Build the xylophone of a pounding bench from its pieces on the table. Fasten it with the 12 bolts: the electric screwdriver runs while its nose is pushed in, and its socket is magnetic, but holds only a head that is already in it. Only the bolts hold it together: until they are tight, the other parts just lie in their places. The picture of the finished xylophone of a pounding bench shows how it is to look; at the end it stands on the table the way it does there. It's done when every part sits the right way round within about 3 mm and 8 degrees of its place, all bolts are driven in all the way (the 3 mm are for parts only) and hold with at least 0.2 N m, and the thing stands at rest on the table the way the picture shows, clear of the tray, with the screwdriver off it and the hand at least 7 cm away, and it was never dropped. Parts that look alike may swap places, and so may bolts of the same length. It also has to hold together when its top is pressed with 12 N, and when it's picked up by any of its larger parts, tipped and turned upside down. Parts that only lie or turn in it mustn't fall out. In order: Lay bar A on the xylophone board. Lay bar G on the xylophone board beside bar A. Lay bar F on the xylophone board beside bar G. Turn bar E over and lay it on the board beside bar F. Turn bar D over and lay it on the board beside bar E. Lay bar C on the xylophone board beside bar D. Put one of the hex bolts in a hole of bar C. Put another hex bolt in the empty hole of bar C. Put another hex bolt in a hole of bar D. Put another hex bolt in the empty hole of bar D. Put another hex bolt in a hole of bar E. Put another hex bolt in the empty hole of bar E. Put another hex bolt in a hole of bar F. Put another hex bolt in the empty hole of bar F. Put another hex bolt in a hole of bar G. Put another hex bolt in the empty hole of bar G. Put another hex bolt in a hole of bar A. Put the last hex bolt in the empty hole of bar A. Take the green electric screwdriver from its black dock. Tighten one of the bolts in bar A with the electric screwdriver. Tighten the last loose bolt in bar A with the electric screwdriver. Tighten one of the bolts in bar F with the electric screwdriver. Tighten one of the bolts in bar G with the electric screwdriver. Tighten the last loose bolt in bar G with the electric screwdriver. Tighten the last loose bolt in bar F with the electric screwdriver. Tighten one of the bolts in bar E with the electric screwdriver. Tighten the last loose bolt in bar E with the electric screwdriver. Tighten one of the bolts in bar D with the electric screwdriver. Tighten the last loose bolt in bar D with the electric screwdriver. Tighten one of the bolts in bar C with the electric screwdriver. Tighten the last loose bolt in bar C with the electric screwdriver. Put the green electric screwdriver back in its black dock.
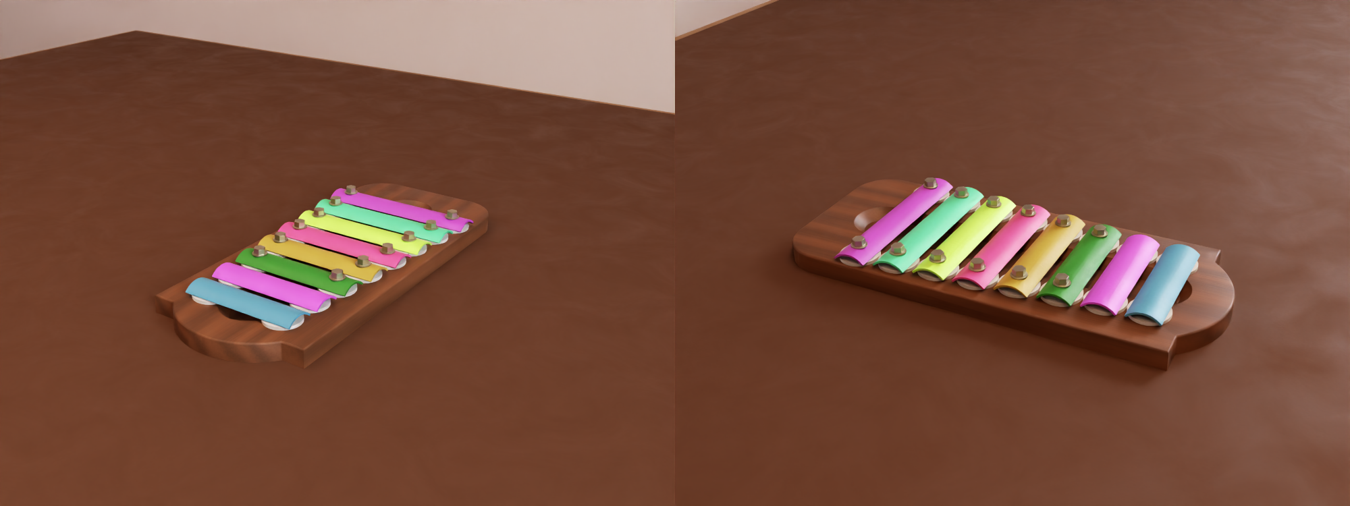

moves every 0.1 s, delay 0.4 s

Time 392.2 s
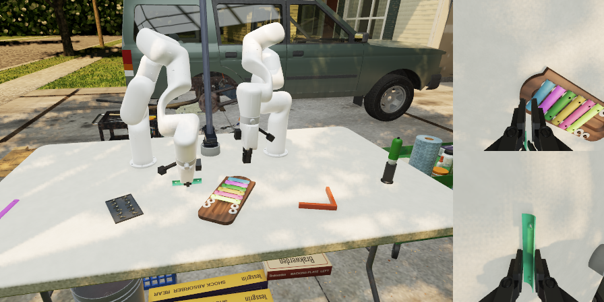C524 R459646497492586550484450585020e438520541 L520626506496600499517500401008e541516599

hold
hold
hold
hold
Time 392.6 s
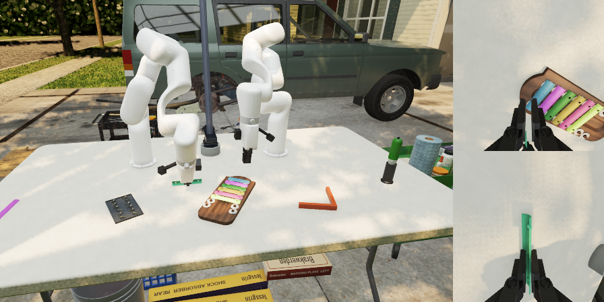C524 R459646497492586550484450585007e438520541 L520626506496600499517500401008e541516599

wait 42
R500500498
R501500496
R501500495
R501500495
R501500494
R502500494
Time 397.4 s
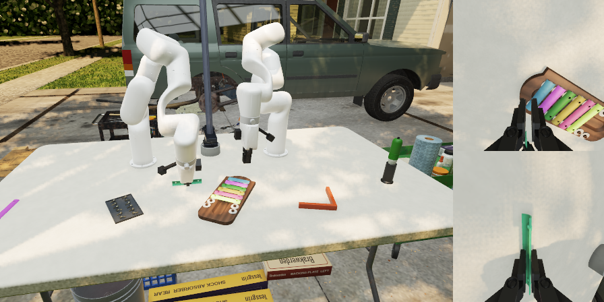C524 R459646497492586550484450585007e438520541 L520626506496600499517500401008e541516599

R502499494496501500500
R501499496489501499500e480487509
R500498497484500497500
R500498498483500497500
